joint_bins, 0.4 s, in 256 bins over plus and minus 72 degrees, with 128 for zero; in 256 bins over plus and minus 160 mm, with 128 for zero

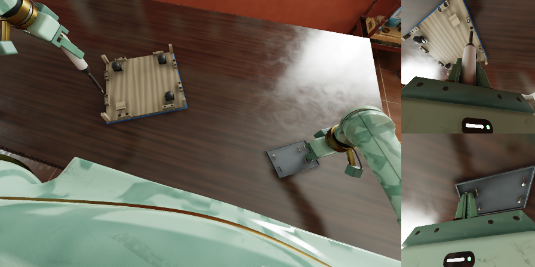R joints 27 40 -32 108 87 -123 46, 419 -276 775, 1 0 -100, -55 84 0, 2. L joints 48 93 -43 109 111 -80 31, 439 488 980, 31 -5 -95, 17 99 0, 30. Torso joints 307. Base. Camera 137 18 1321, 42 13 -90, 29 -96 0

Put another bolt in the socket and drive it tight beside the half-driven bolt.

128 128 128 128 128 128 128 7 128 128 128 128 128 128 128 0 128 128 128 128
